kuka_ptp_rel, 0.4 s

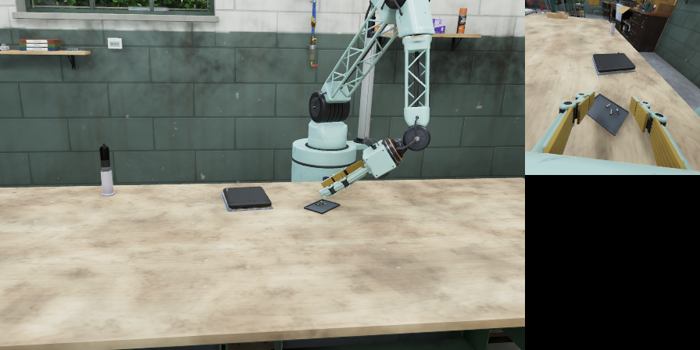R joints -2 43 128 -54 60 -9, 491 -218 69, -39 -72 -58, -87 49 0, 90. Torso joints 11. Base. Camera 1873 -915 580, -91 30 -29, 31 95 2

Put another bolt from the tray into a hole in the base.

PTP_REL {A1 -0.12, A2 0.96, A3 0.12, A4 -0.41, A5 -0.62, A6 1.05}
GRIP(33.3)
